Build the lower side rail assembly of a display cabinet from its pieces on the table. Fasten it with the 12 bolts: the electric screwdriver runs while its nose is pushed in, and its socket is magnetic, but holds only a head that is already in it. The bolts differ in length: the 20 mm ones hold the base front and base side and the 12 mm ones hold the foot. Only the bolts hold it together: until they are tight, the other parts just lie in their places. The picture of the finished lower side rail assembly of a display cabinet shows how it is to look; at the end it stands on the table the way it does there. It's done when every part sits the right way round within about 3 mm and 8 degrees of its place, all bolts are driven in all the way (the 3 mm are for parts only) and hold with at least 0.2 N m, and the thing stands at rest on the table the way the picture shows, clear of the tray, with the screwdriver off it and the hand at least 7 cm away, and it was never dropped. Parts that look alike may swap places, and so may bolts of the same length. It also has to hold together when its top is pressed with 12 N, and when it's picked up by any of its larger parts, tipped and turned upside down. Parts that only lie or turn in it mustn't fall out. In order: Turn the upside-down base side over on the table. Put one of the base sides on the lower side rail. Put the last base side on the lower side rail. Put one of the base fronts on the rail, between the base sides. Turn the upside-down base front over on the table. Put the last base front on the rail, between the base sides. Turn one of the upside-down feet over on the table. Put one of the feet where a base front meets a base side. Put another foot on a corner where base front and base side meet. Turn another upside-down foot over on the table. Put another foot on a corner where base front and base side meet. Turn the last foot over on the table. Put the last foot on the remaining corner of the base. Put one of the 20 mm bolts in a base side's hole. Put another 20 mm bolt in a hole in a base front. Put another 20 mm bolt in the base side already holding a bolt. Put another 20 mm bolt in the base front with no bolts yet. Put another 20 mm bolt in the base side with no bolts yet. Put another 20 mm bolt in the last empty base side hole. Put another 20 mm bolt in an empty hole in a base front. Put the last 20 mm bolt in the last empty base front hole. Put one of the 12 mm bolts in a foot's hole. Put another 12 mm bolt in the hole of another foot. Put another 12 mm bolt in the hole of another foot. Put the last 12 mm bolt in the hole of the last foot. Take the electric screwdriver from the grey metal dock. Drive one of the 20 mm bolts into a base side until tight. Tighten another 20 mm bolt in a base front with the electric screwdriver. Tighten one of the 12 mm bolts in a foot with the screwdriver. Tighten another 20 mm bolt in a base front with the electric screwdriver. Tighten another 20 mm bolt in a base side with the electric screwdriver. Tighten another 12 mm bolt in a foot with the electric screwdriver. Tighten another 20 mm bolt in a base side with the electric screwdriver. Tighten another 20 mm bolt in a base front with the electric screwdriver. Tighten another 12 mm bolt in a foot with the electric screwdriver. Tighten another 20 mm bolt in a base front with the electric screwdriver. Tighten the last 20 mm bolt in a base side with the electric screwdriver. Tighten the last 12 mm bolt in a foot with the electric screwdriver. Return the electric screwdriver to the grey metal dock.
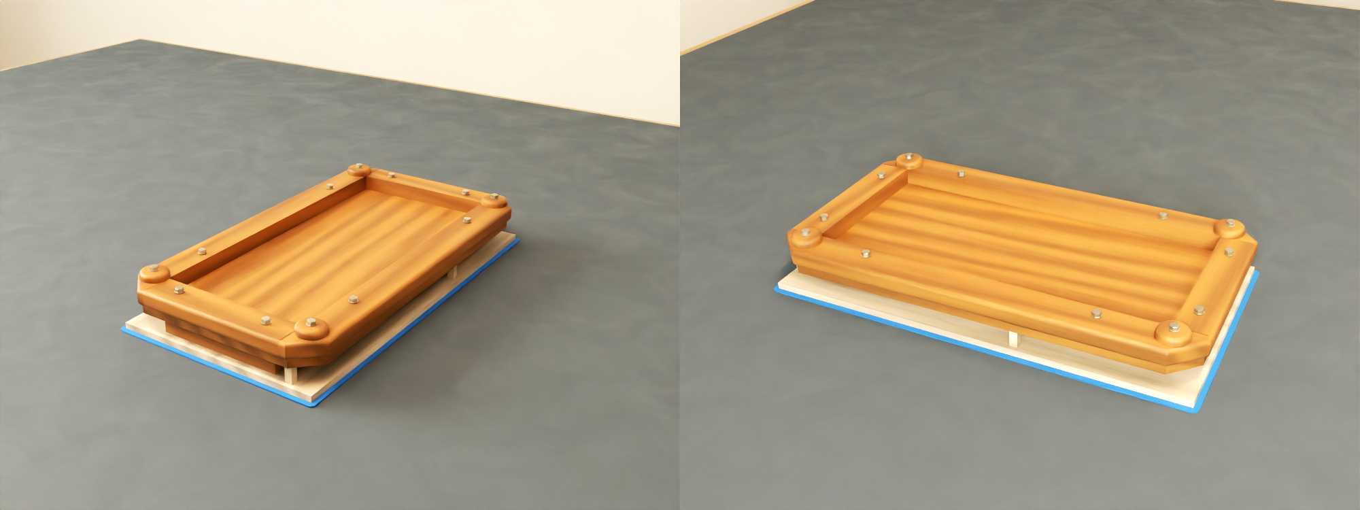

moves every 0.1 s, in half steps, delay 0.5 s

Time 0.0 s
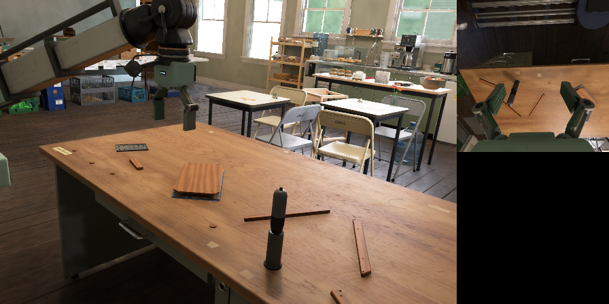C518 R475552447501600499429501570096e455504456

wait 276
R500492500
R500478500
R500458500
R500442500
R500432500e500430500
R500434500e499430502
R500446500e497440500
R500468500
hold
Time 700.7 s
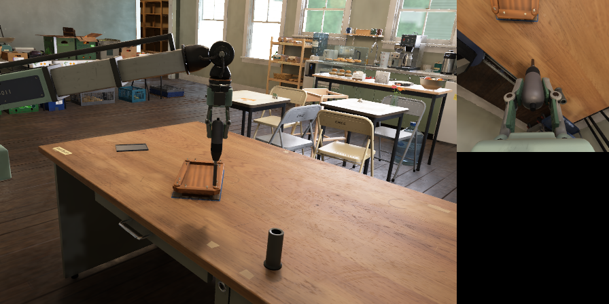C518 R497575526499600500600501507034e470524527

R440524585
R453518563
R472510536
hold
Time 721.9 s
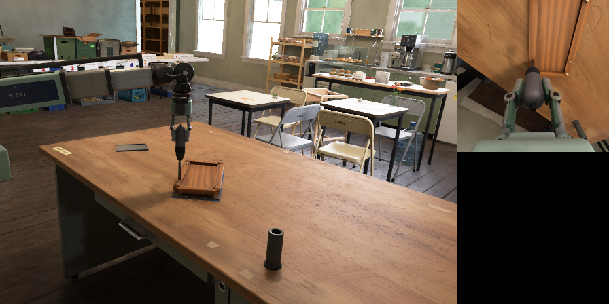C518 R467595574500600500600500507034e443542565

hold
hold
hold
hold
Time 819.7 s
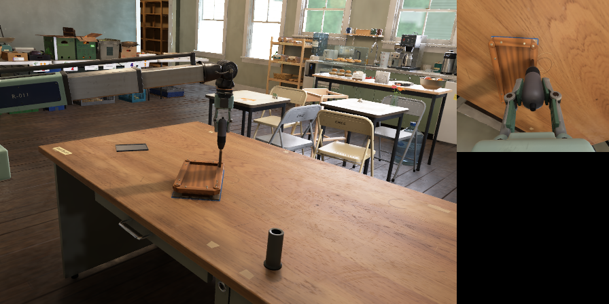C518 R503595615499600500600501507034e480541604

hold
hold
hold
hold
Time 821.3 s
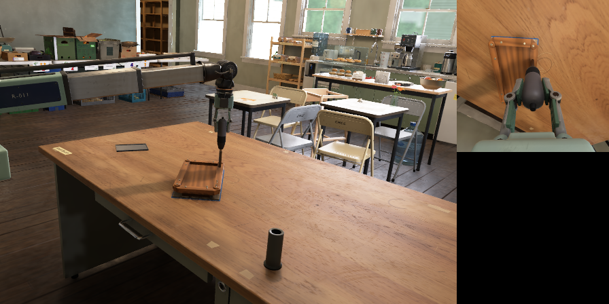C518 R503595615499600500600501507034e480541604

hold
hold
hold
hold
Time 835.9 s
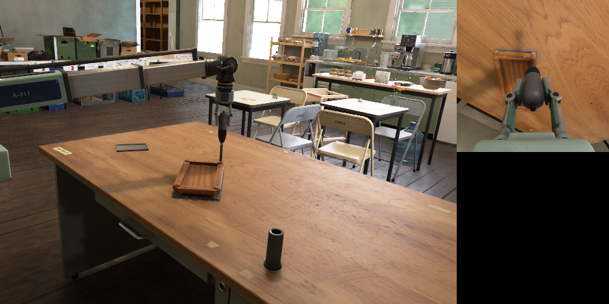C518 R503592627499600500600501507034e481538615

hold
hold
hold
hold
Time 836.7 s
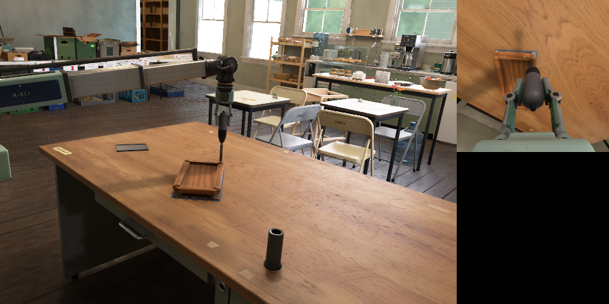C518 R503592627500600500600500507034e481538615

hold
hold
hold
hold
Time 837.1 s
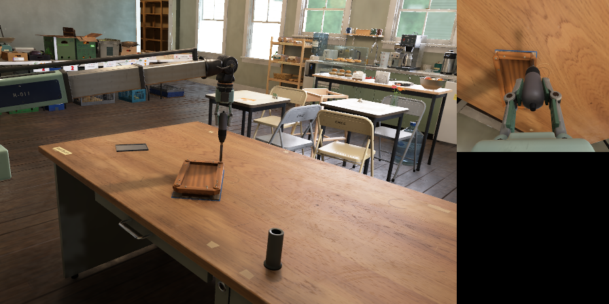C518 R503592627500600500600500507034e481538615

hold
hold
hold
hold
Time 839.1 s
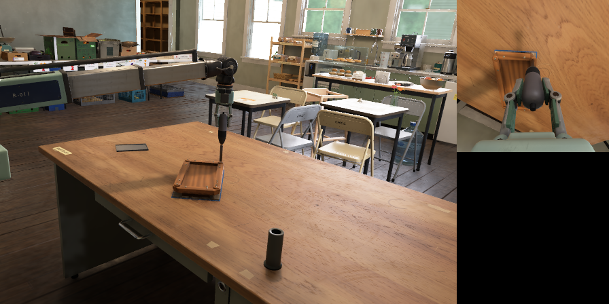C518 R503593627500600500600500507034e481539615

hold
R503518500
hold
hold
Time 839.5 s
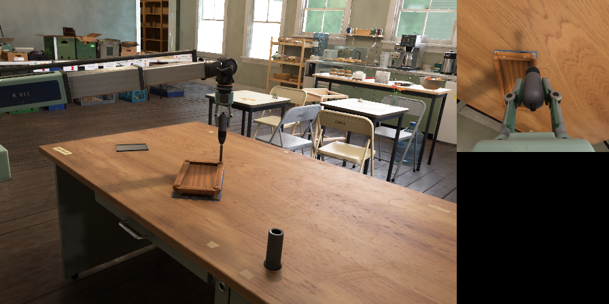C518 R503593627500600500600500507034e481539615

hold
hold
R500518500
hold
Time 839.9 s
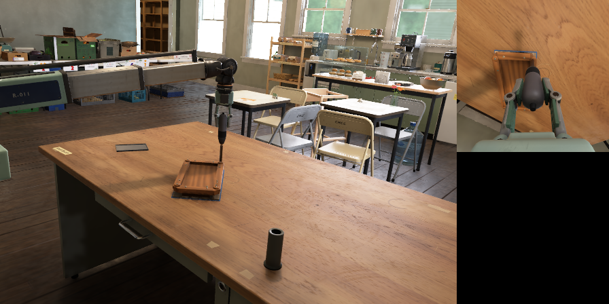C518 R503593627500600500600500507034e481540615

hold
hold
R503518500
hold
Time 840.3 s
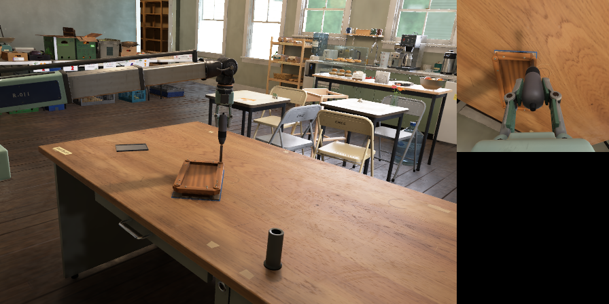C518 R503593627500600500600500507034e481540615

hold
R500518500
R500518500
hold
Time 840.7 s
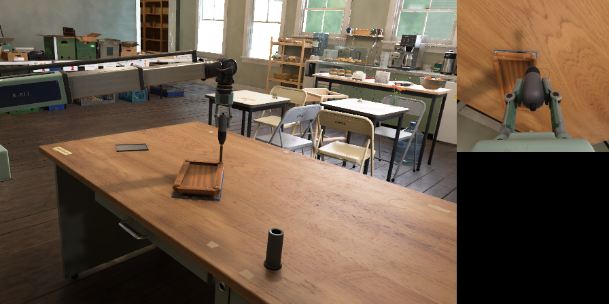C518 R503594627500600500600500507034e481540615

hold
hold
hold
hold
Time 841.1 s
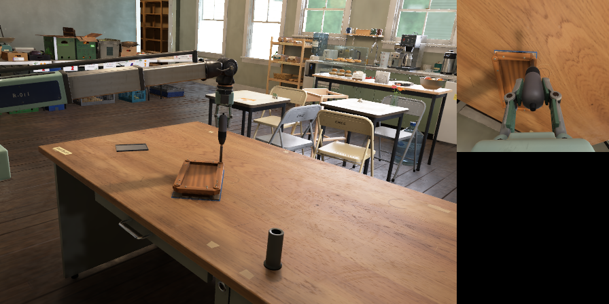C518 R503594627500600500600500507034e481540615

hold
hold
hold
hold
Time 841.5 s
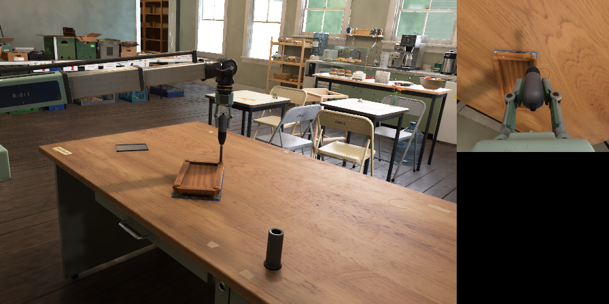C518 R503594627500600500600500507034e481540615

hold
hold
hold
hold
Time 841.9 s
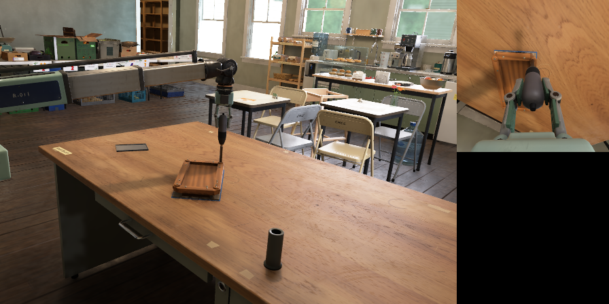C518 R503594627500600500600500507034e481540615

hold
hold
hold
hold
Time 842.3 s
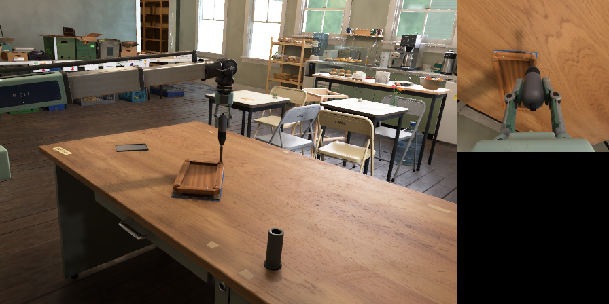C518 R503594627500600500600500507034e481540615

hold
hold
hold
hold
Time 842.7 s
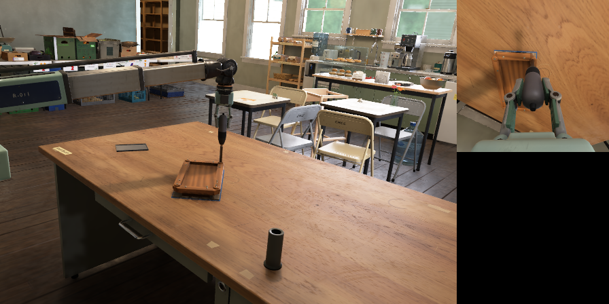C518 R503594627500600500600500507034e481540615

hold
hold
hold
hold
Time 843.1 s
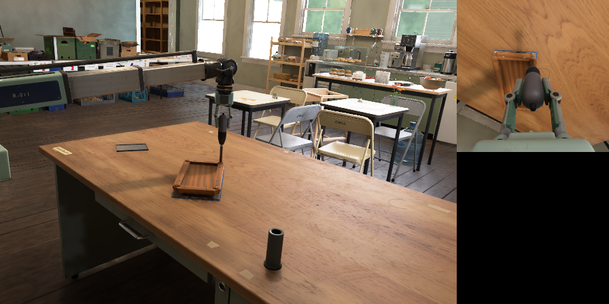C518 R503594627500600500600500507034e481540615

hold
hold
hold
hold
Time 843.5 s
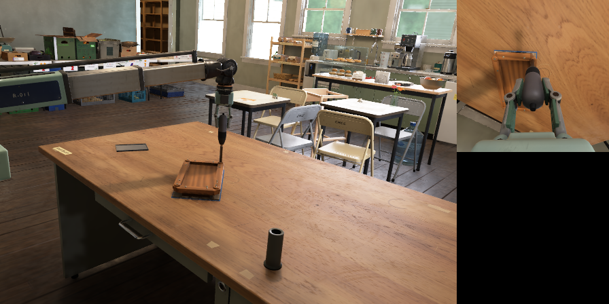C518 R503594627500600500600500507034e481540615

hold
hold
hold
hold
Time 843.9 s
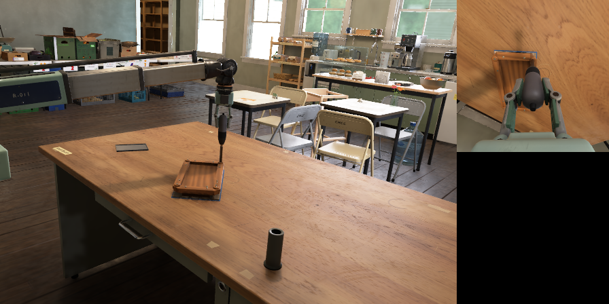C518 R503594627500600500600500507034e481540615

hold
hold
hold
hold
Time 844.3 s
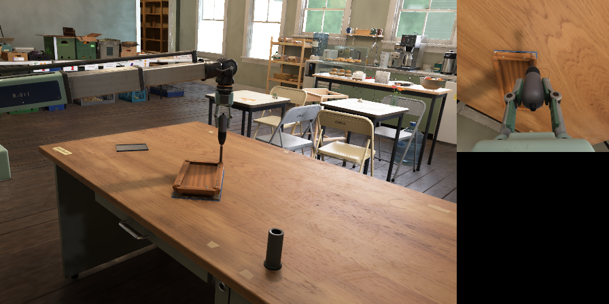C518 R503594627500600500600500507034e481540615

hold
hold
hold
hold
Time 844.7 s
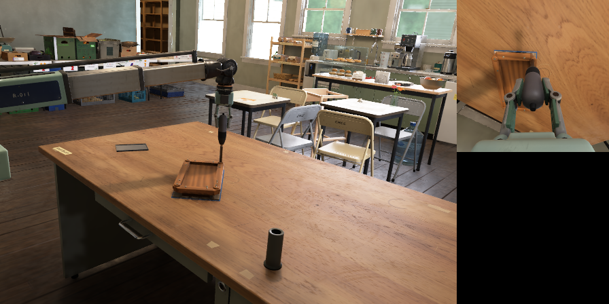C518 R503594627500600500600500507034e481540615

hold
hold
hold
hold
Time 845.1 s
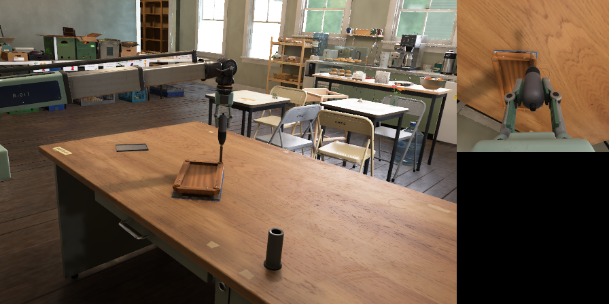C518 R503594627500600500600500507034e481540615

R501512498
R503506500
R503496500
R503486500
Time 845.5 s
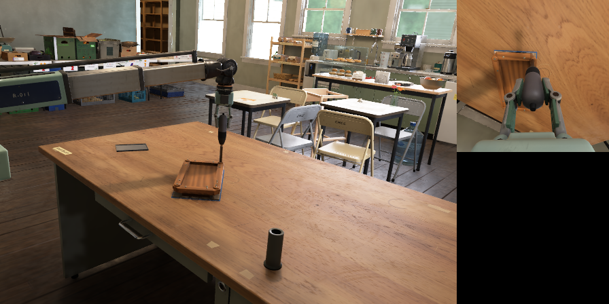C518 R503594627500600500600500507034e481540615

R501480498
R501476498
R500470497
R500468497
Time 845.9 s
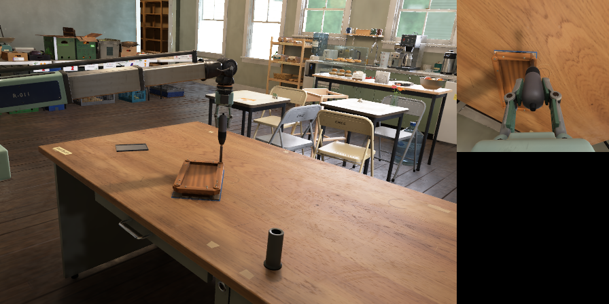C518 R503594627500600500600500507034e481540615

R500474493
R498478472
R496482443
R494486412
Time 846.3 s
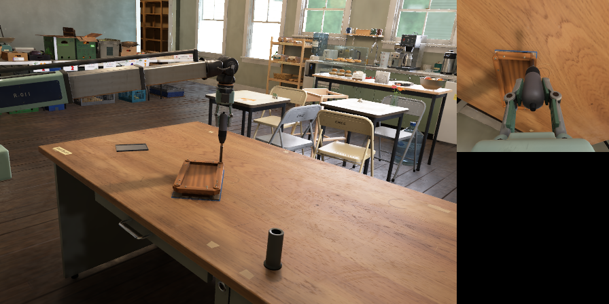C518 R503590627500600499600501507034e481537615

R494488388
R491486371
R491486364
R492486362
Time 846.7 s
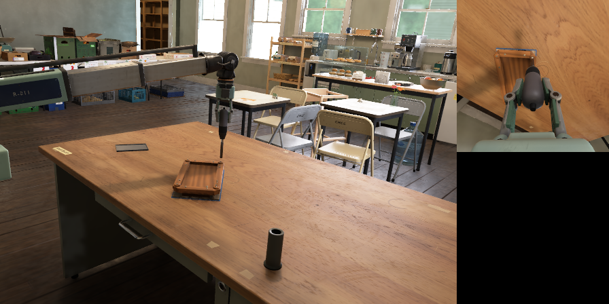C518 R503587625500600499600500507034e481534612

R495486362
R494486366
R494486373
R493488392500500500500
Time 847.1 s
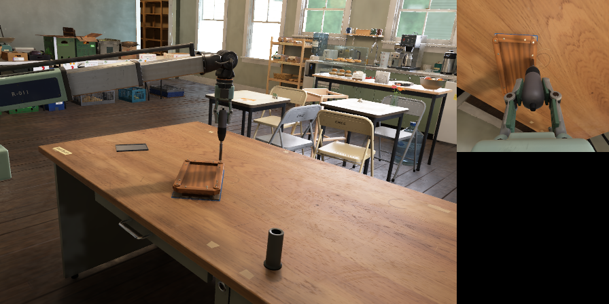C518 R502585605500600500600500507034e479532594

R494490415
R496494446
hold
hold
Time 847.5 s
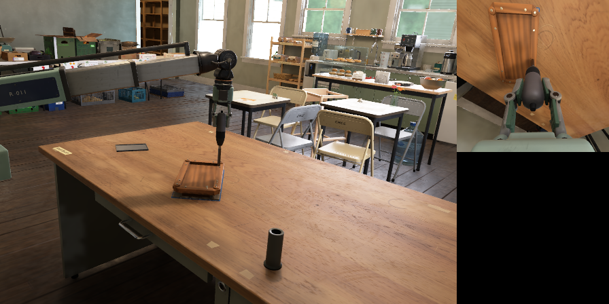C518 R502583586500600500600500507034e477531575

hold
hold
hold
hold
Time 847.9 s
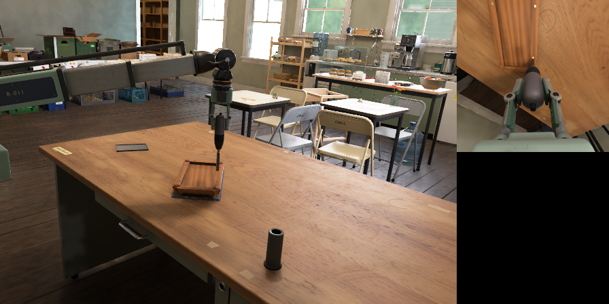C518 R501582572500600500600500507034e476530565

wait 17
R500498500
R500502500
R500510503
R501526508
R502538511
R502542511
R501538508
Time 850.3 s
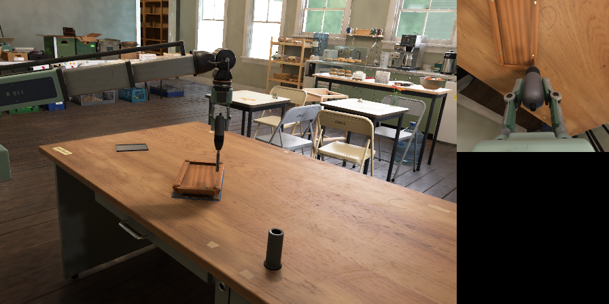C518 R501582572500600499600500507034e476530565

R499528504
R499518502
R500510500
R500506500
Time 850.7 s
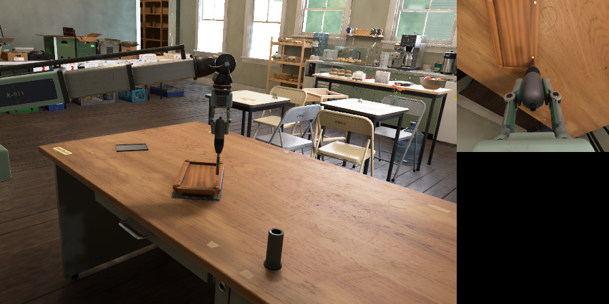C518 R501588573500600499600500507034e476535566

R500504500
hold
R500502497
R498500496
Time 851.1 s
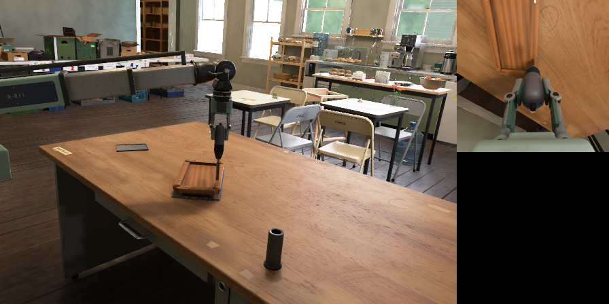C518 R501592574500600499600500507034e476538567

hold
hold
hold
hold
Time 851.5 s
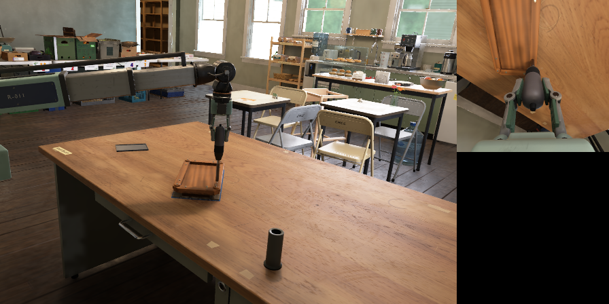C518 R501592574500600499600500507034e476539567

hold
hold
hold
hold
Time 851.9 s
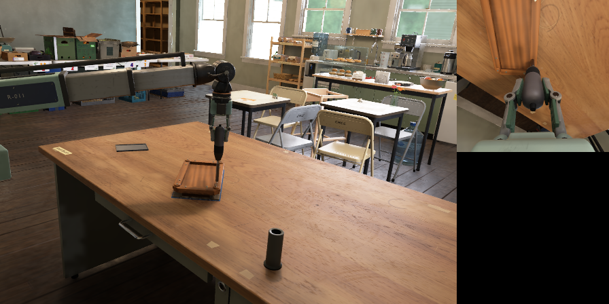C518 R501592573500600499600500507034e476539566

hold
hold
R500500500
R500506500
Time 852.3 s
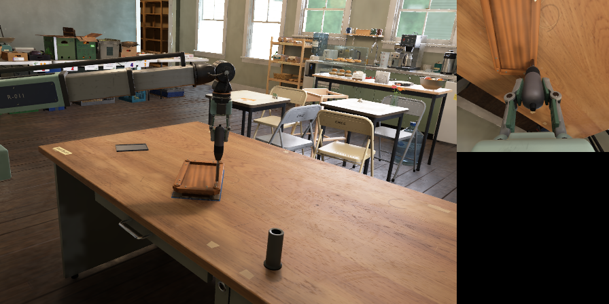C518 R501592573500600500600500507034e476539566

R500510500
R500512500
R500512500
R500512500
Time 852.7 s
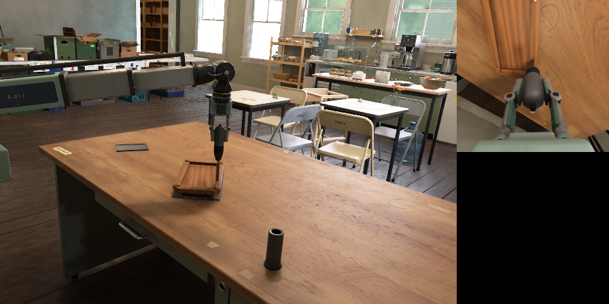C518 R501592573500600500600500507034e476539566

R500512500
R500512500
R500512500
R500514500
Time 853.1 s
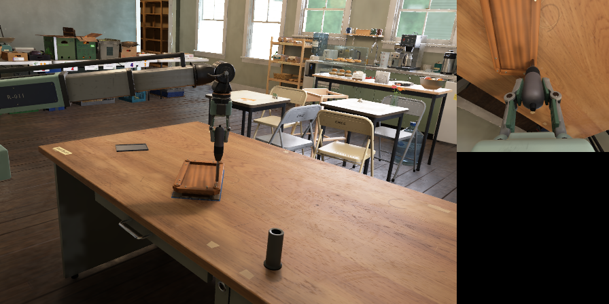C518 R501593573500600500600500507034e476540566

hold
R500516500
hold
hold
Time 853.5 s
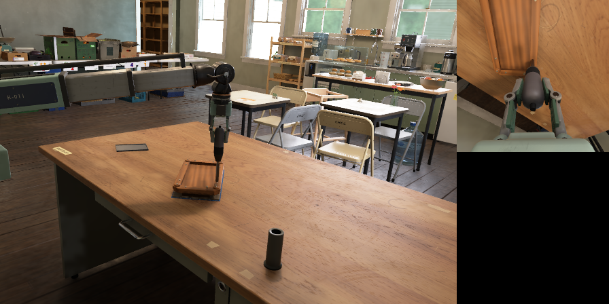C518 R501594573500600500600500507034e476540566

hold
hold
R502516501
hold
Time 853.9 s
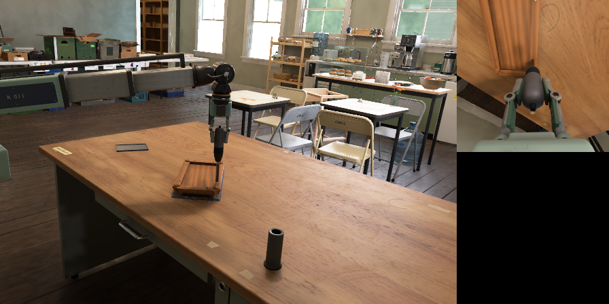C518 R501594573500600500600500507034e476540566

hold
hold
R500516500
hold
